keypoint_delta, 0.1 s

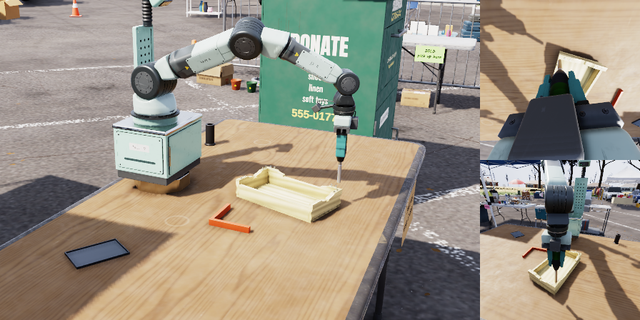R 332 580 1718, 1 100 -1, -24 0 -97, 33. Camera 770, 1 34 94, 100 -2 0

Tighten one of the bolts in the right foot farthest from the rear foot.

R498501500492499469508499532
